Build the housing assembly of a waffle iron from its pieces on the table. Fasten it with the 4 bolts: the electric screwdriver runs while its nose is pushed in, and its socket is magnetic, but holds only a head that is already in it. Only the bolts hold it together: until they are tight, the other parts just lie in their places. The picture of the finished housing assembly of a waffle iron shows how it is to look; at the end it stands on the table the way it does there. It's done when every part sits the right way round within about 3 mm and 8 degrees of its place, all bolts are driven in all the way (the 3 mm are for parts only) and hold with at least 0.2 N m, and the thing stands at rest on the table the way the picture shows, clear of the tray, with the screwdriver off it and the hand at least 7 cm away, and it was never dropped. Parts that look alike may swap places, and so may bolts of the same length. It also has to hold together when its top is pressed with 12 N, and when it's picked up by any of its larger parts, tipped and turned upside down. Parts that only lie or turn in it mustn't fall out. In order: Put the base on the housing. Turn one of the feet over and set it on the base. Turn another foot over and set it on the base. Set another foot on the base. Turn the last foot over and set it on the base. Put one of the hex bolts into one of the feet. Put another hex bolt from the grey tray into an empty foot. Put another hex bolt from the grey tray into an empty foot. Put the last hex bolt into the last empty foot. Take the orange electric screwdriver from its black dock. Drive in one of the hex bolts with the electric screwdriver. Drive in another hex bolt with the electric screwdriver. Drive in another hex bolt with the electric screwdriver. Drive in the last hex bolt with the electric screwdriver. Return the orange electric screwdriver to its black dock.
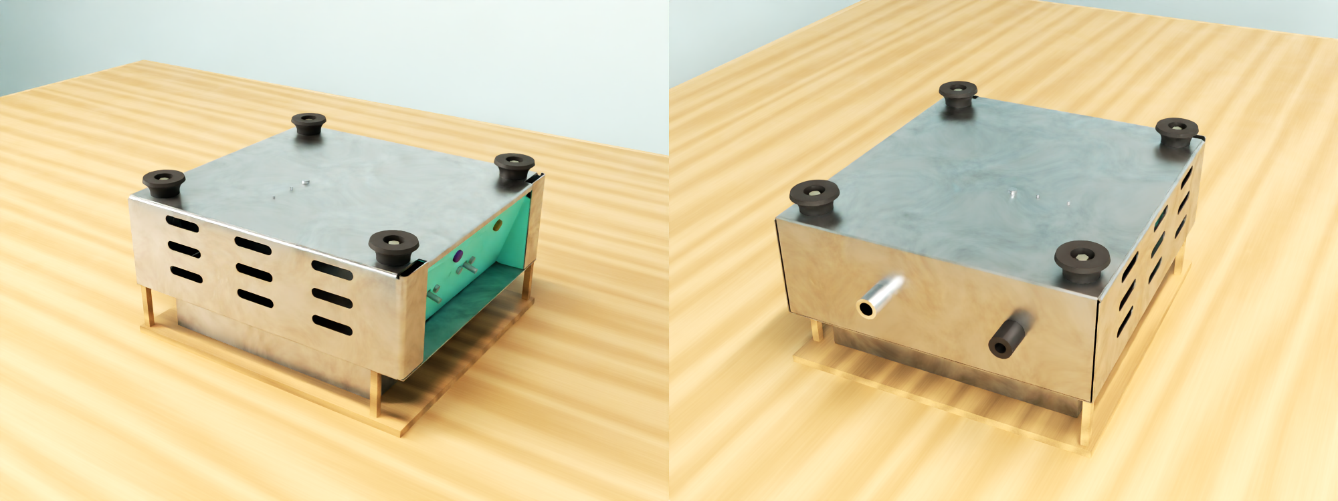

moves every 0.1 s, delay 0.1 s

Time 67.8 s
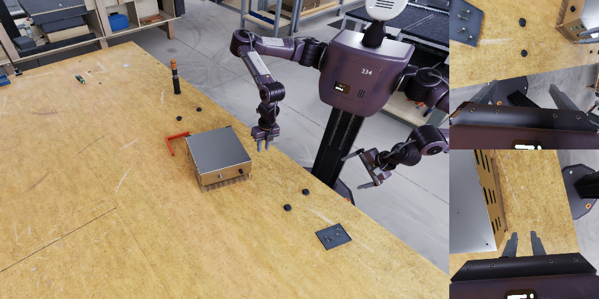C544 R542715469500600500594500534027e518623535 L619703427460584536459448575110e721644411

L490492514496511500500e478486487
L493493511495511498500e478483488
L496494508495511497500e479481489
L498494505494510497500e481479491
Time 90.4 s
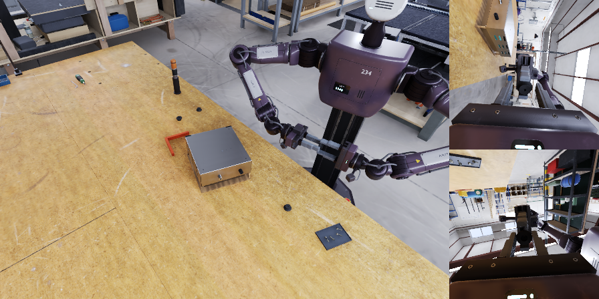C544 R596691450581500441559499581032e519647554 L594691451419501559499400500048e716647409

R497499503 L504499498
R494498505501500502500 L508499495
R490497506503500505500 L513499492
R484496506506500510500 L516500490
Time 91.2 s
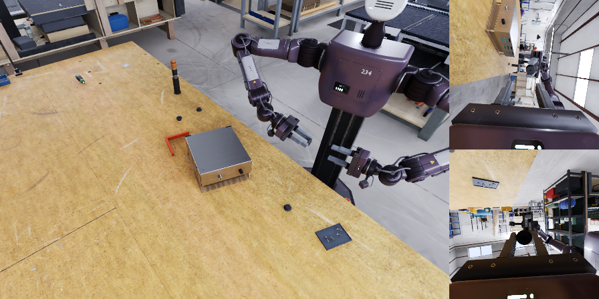C544 R580689453575538446558502581032e521636565 L605694441419507559494400504048e727643414

R453500500517499526500 L514522479493501490500
R450505501517499525500 L513525477492500490500
R449508501516499524500 L514526477492500490500
R449511501516498525500e497473463 L514524477492500490500
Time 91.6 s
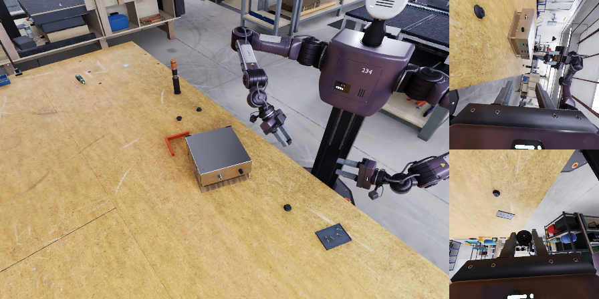C544 R558691453554575461556503583032e519627557 L611705431422526557479403515048e728640415

R450514502517498525500 L515524477493500490500
R452517503518499525500 L515524476493500490500
R457523504518499526500 L515524476492500490500
R465526503516498523500e507483452 L514524476492500489500
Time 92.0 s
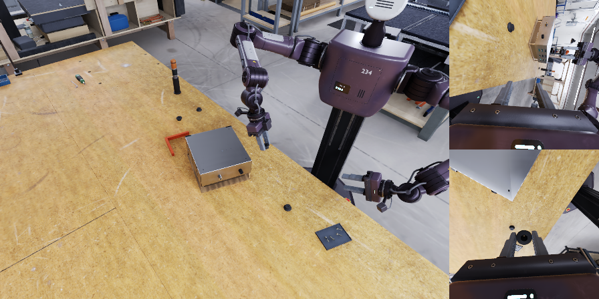C544 R536699455522596485554501584032e520616538 L618716420427544553465410525048e727639414

R474526502513498519500 L513523475492500489500
R483523502509499514500 L513522478492500489500
R492519502505499508500 L511519481493500490500
R497514502 L508514486494500493500
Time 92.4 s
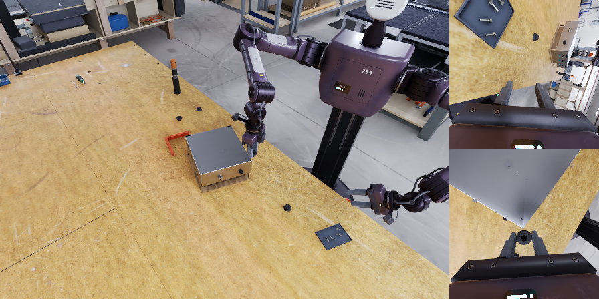C544 R528709455501600500552500586032e522614525 L623726409436560547451420535048e723638412

R499509502500500501500 L506510492496501495500
R500505502 L504505496498500497500
L502501499499500498500
hold
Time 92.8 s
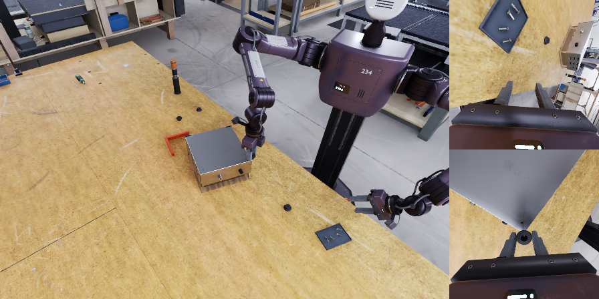C544 R528712455500600500552500586032e522615524 L625729407439565545447424538048e722638411

hold
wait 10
R498500502
R496501503
R493502504
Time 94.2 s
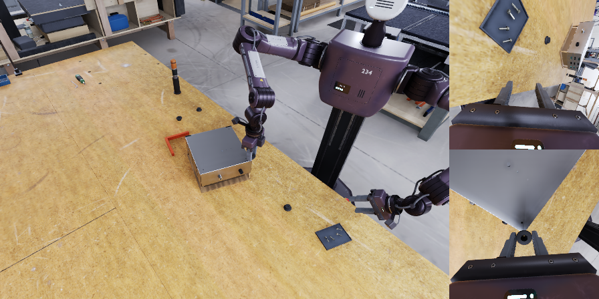C544 R527712455500600500552500586032e522616525 L625729407440565545447424538048e722638411

R491504505
R490505506
R491505506
R495504504
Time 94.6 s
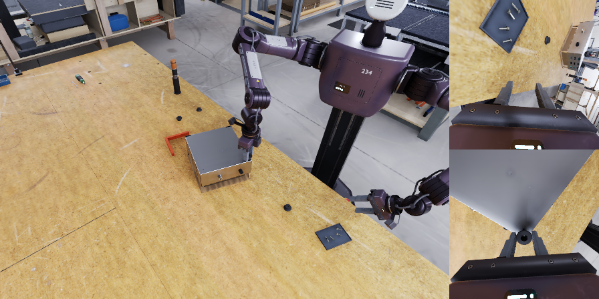C544 R523714457500600500552500586032e521617526 L625729407440565545447424538048e722638411

R498504503
R499503502
R500501501500500500515
hold
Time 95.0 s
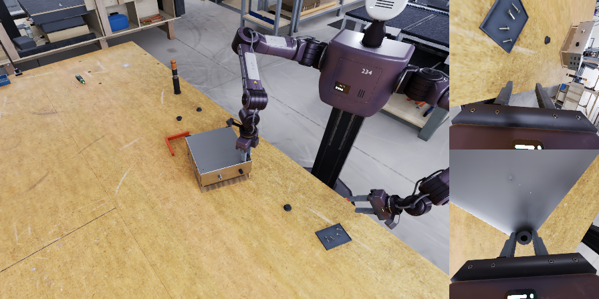C544 R522715458500600500552500586032e521617527 L625729407440565545447424538048e722638411

hold
hold
L500499501
hold
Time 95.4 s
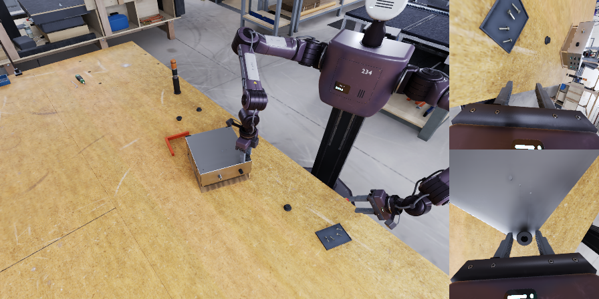C544 R522715458500600500552500586047e521618526 L625729407440565545447424538048e722638411

hold
hold
R500500501
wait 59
R500499501 L499499501499500500514
R501497501 L496496502497501499500
R501495501 L491493503494503497500
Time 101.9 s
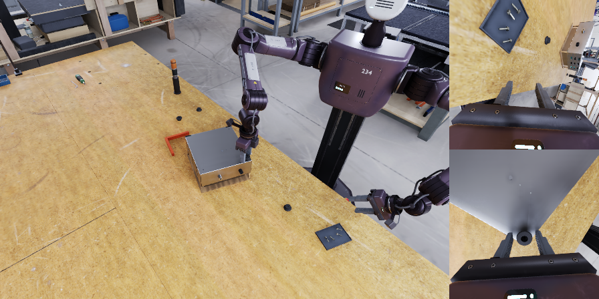C544 R522715458500600500552500586047e521617526 L625729407440566545447425539048e721637411

R500492501e502494497 L483490504490506494500
R500490501 L474488505487507493500
R500487501 L466489506485508492500
R500483501 L460490508485509491500
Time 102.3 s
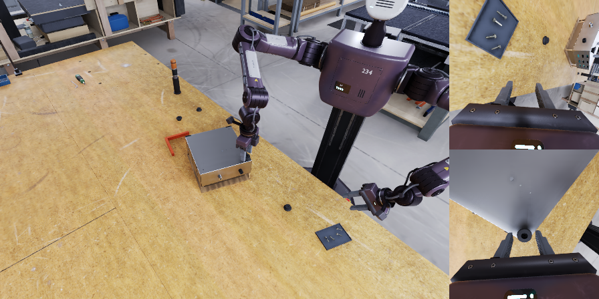C544 R522712458500600500552500586047e521615527 L615725408450578538445438555048e711633406

R501481502 L456491507485509491500
R503480503 L456494507487509491500e436484488
R507479506 L455497507488509492500
R510478507 L456501507488509492500
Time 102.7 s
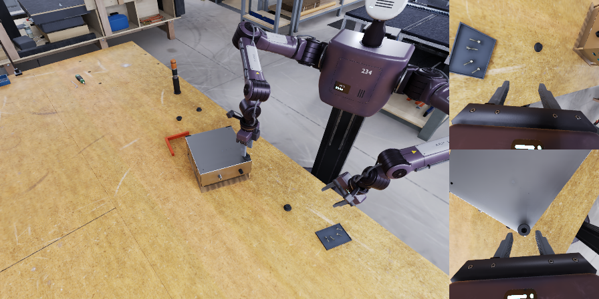C544 R523703458500600500552500586047e522611530 L595722411466590526447459574062e684627400

R514480509 L457504508488510491500
R517483511e503491506 L457507507488510490500e423493518
R520488512e504488506 L460512507488511489500
R522494513e504489505 L465516506489511489500
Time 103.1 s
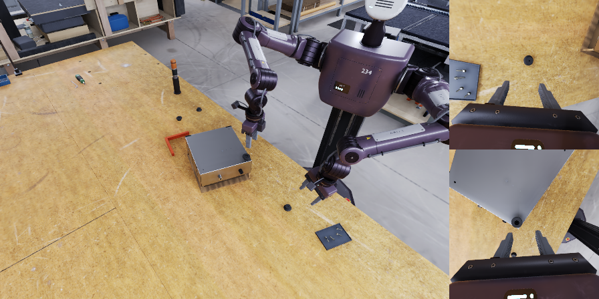C544 R528696461500600500552500586047e522609533 L578724413481597515454478586062e660624404

R522502512 L473520506491510490500
R520508511 L482521505492508492500
R516512509501500500500 L492519502495505496500
R513512506 L498515500498502498500
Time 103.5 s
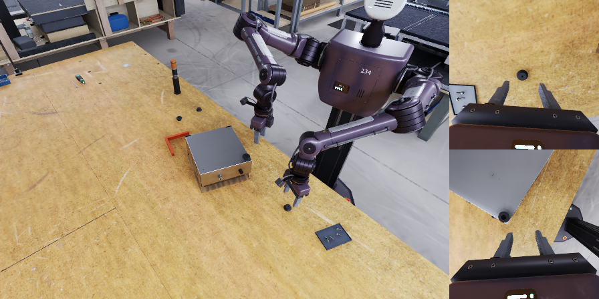C544 R537697467500600500552500586047e523607536 L564734416499600501467499594062e632629420

R509510503 L501511499499501499500
R505507502 L502507500
R503503502
L501500501
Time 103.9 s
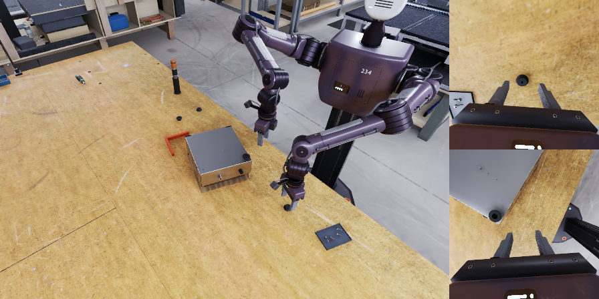C544 R540702469500600501552499586047e522609536 L564739416500600500468500595062e630632422

hold
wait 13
L502499500500500500495
L502501500
L503503500
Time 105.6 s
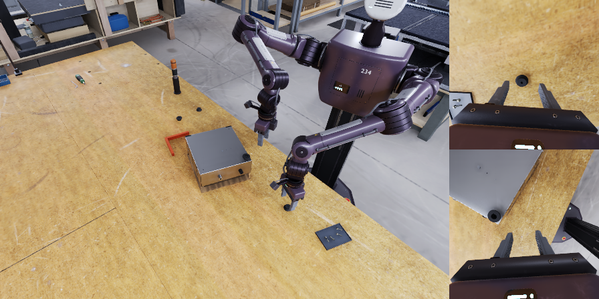C544 R540702469500600501552499586047e522609536 L564739416500600500468500595062e630632422

L504506500500500501495
L504510499
L503512499500500500495
L503512499e497515503
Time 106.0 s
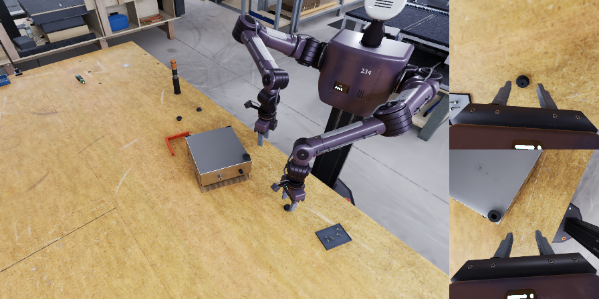C544 R540701469500600501552499586047e522609536 L565743415500600500468500595049e630635421

L503510500
L502508500
L502505500e499510502
L502502501
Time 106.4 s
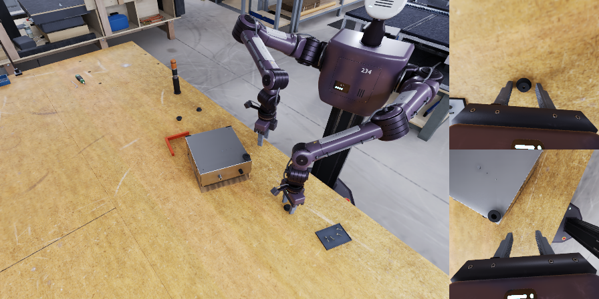C544 R540702469500600501552499586047e522608536 L565747415500600500468500595049e631639421

L502501500500500500503
hold
hold
L501500501500500500495
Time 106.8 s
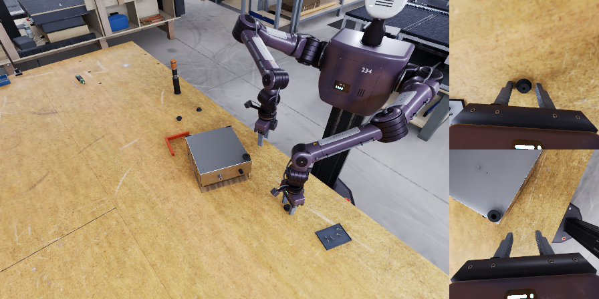C544 R540701469500600501552500586047e522608536 L565747415500600500468500595049e630640422

hold
L501500501500500501495
hold
L502500501500500500495
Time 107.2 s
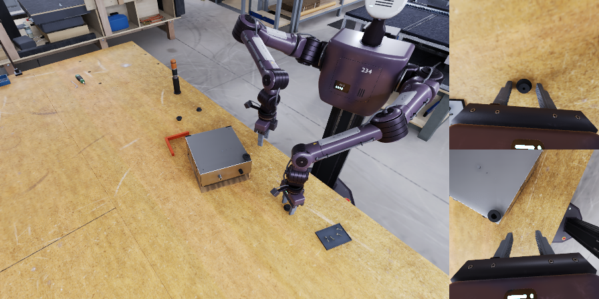C544 R540702469500600501552499586047e522608536 L565747415500600500468500595044e631640421

hold
hold
L501500501500500500495
hold
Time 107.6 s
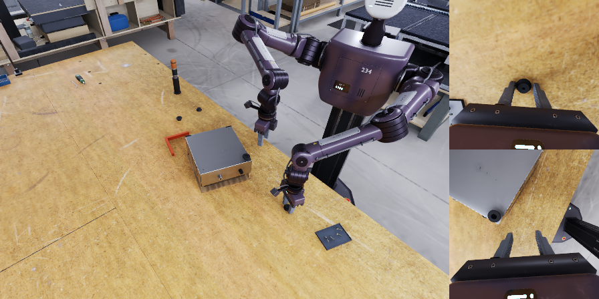C544 R540702469500600501552499586047e522608536 L565747415500600500468500595035e630640421

L501500500500500500495
hold
L502500500500500501495
hold
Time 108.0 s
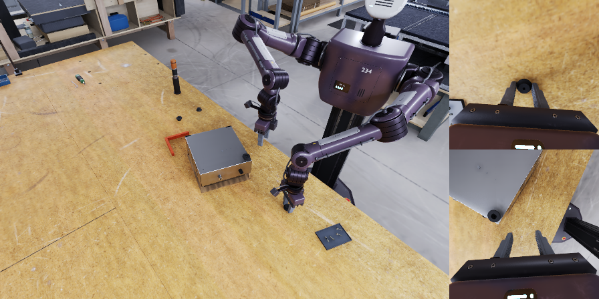C544 R540701469500600501552500586047e522608536 L565747415500600500468500595032e631640421

hold
hold
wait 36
R501499500499500500503 L502499500
R502498498497499497500 L502496500
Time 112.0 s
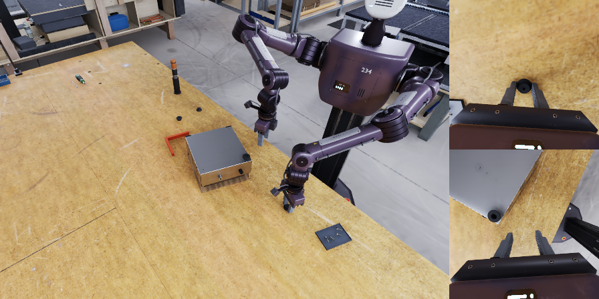C544 R540702469500600500552500586047e522608536 L565747415500600500468500595032e631640421

R503496495495498494500 L502491500
R503493491491496489500 L500485502501500502500
R504491488488494485500 L499480503503499505500
R505487484484494482500 L496472506508499510500
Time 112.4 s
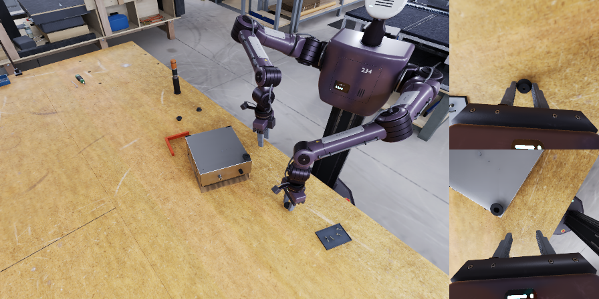C544 R541699465517598488547503588050e520613545 L565741416496600502468497595032e634636418

R505484480482493479500 L494464509512499515500
R505482479480493479500 L491457512516499521500e548492470
R505481479479494479500e499515516 L489452514520498526500
R504479479479494479500 L489447515522498528500
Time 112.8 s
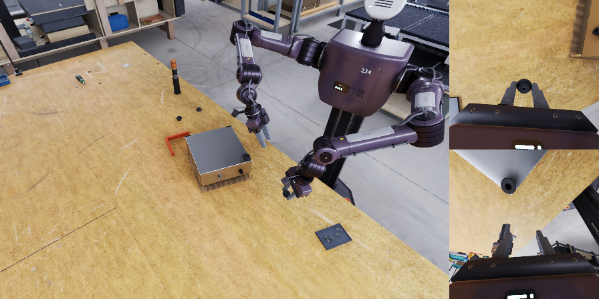C544 R543693457545583467541514590050e519620554 L561726420471594520470471591032e648632408

R503478479478494480500 L490445515523499529500
R503480480478495480500 L492444516523499528500
R502478480477496480500 L491441515523499528500
R502479481477497481500 L491442514523499529500
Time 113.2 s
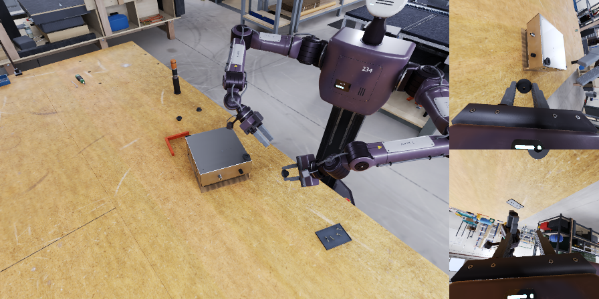C544 R544682446572546448540534585050e519628558 L556698427433556549492430571032e678640400

R502480483477498482500 L492445512523499528500
R502483486480499483500 L494452509521499525500e515529505
R502486490483499486500 L496462507517500521500
R502489493488500490500 L498473505513500515500
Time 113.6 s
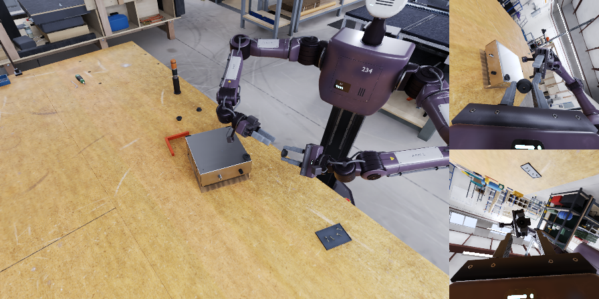C544 R544675439581509441548548574050e518639555 L553677431420512558521414547032e686653402

R502493496492500493500 L500484503509500510500
R503497499496500496500 L502493502
L502498501501500502500
hold
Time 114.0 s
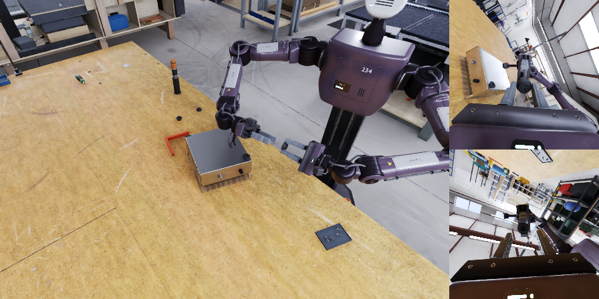C544 R544673438581500441551550570050e519643555 L552673432419500559529413540032e687657403

L501500500
hold
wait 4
R501499500
hold
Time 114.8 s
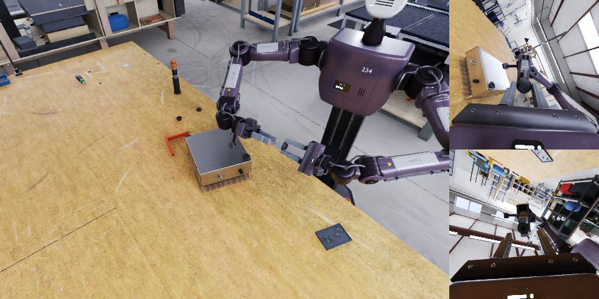C544 R544673438581500441551549570050e519643555 L552673432419500559529413540032e686657404

R503499499
R506499497
R509499495
R513498491
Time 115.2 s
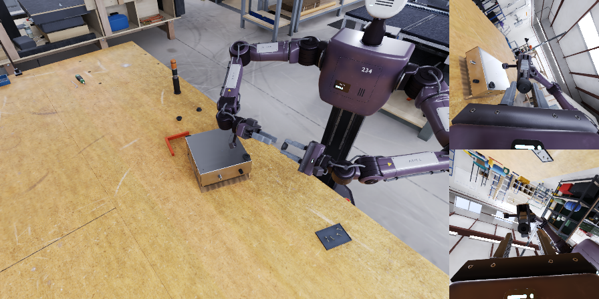C544 R545673437581500441551549570050e518643553 L552673432419500559529413540032e686657404

R515498489e498499489
R515498490
R513498491
R511499493
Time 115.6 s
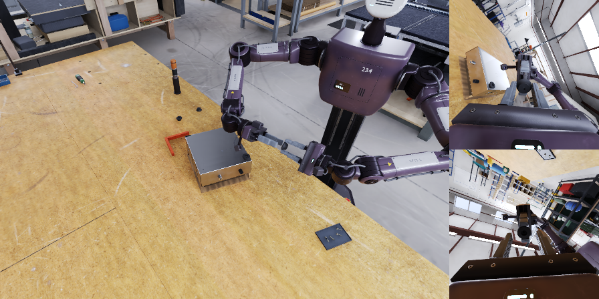C544 R551673432581500441551549570050e518643550 L552673432419500559529413540032e686657404

R509499495
R506499497
R504499498
hold
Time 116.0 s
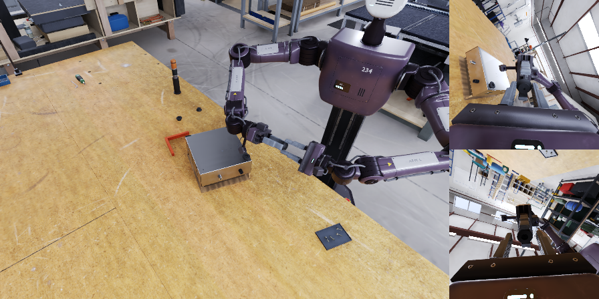C544 R554673430581500441551549570050e518643548 L552673432419500559529413540032e686657404

hold
R501499501500500500495
hold
hold
hold
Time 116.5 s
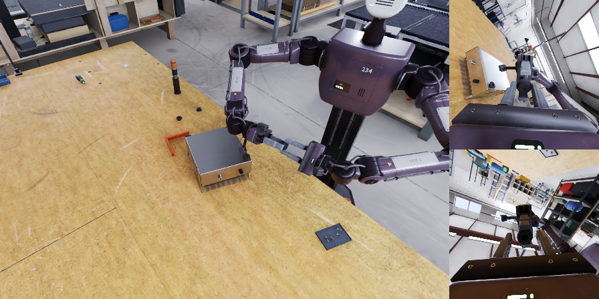C544 R554673430581500441551549570047e518643548 L552673432419500559529413540032e686657404

R501500501500500500495
hold
R501499501500500501495
hold
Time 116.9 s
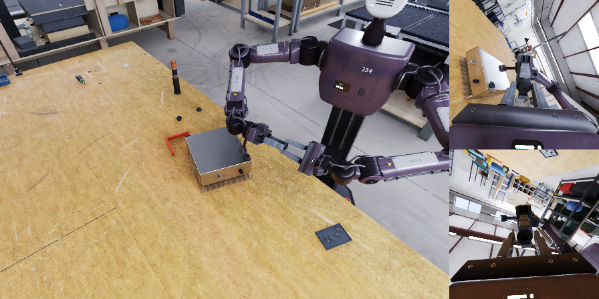C544 R554673430581500441551549570035e518643548 L552673432419500559529413540032e686657404

R502499500500500500495
hold
R501499500500500500495
hold
hold
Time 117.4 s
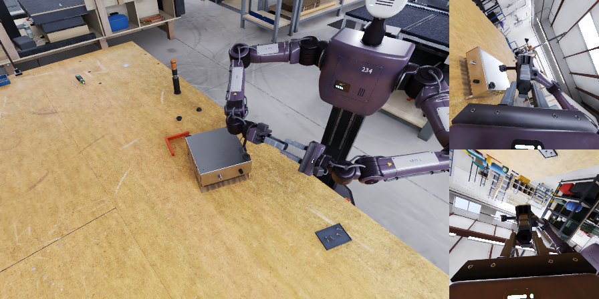C544 R554673430581500441551549571032e518643548 L552673432419500559529413540032e686657404

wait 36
L501499501500500500516
hold
R502499500
hold
hold
hold
L502499500
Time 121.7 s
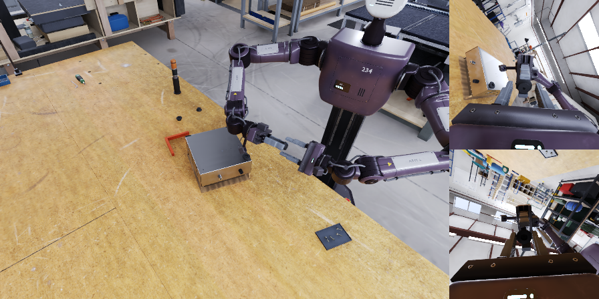C544 R554673430581500441551549570032e518643548 L552673432419500559529413540048e686657404

R500499502 L503499499
R497499504 L505499498
R491501507503501501500 L508499495
R485504510507501502500 L511500493
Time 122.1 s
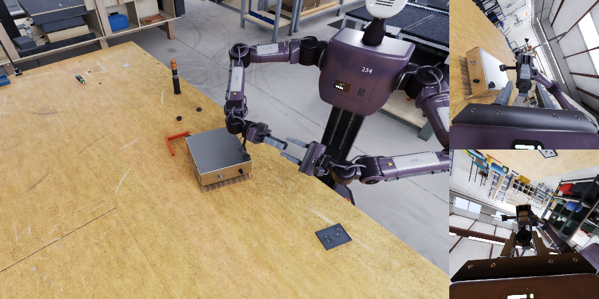C544 R553673431581501441551549571032e518643550 L553673431419500559529413540048e688657404

R479508514513501503500 L514500491
R471511518519502505500 L517499488499500499500
R465513522525503507500 L520499487498500498500
R460515525528504508500 L522501485497500497500
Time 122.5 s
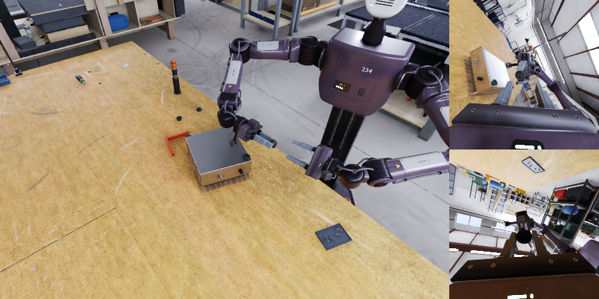C544 R541677438578519441551534579032e518635554 L560673426419502559528413541048e694655404

R457517526528505509500e500470493 L523503484496500495500
R457519526528507509500 L524504483495500492500e514482498
R455518526527509509500e500476483 L526504482494501491500
R454516526525510509500e499484478 L527503482494501492500
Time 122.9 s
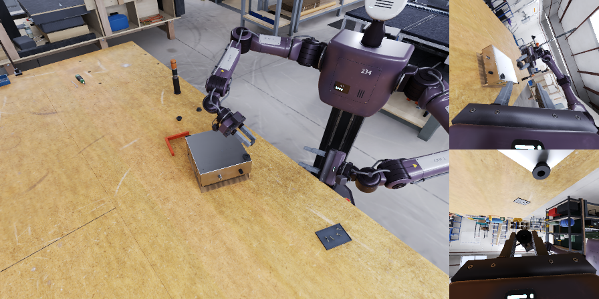C544 R521685450568552449557505582032e518623552 L570674419420513558520414547048e702647404

R454517526524511510500e499490474 L527506483494500491500
R453516525523511511500e500492470 L527504483494500492500
R455516527522512511500 L528504482494500492500
R456514528522514511500 L528505481494501492500
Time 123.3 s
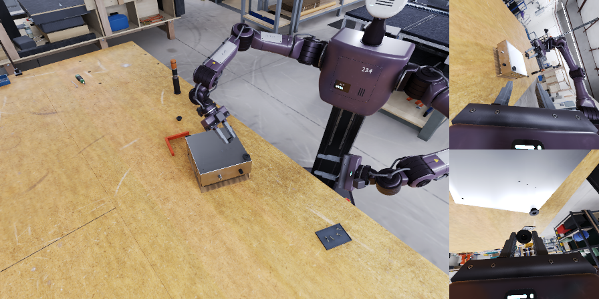C544 R500693462551577461572487569032e519620543 L582677411422529556509417555048e710641405

R455514528521515512500 L527503482494501492500
R453516528520516514500 L526504483494500492500
R453517528520517515500 L526504482494500492500e504484501
R454516528519518516500 L527504482494500491500
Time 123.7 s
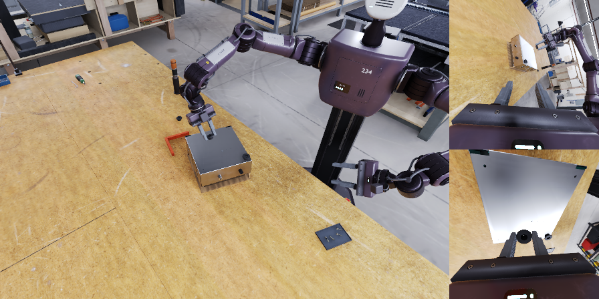C544 R479700474528594479588484544032e519617534 L593679402427543553499422562048e714635407

R460516524516517516500 L528504481494500491500
R468516519513514514500 L528505482494501491500
R478516513509510511500 L525503483494501492500
R488515507505506507500 L521503485494500492500
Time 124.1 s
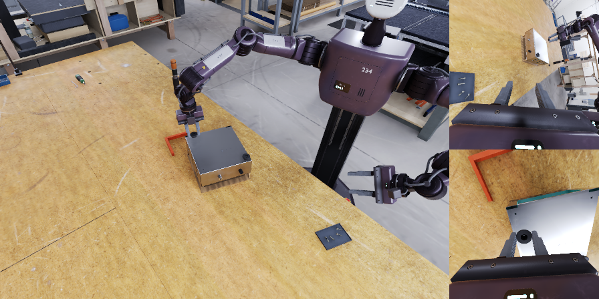C544 R464706483506600495598495521032e519619530 L604681394433555549490428568048e715631407

R496512504503503503500e499513493 L516503489495500493500
R500508501501501501500 L511502494497501496500
R501504501 L506501497498501498500
L503500500499500499500
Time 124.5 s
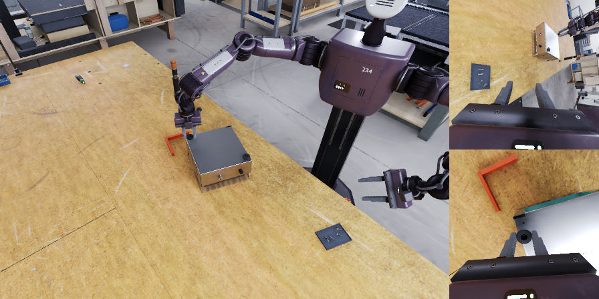C544 R460711485500600501599500515032e519623528 L612682389439565545484434573048e715627407

hold
hold
hold
hold
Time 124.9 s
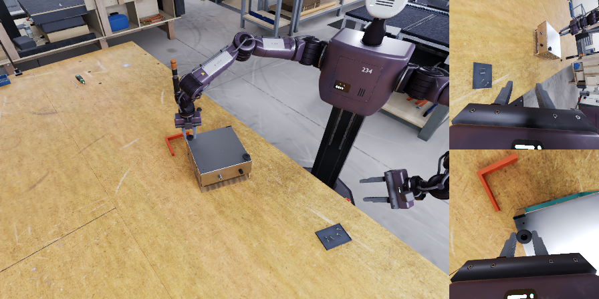C544 R460712485500600500599500515032e519623528 L612682389439565545483434574048e715627408

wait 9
R501500503
R501502507
R501503510
R501503510
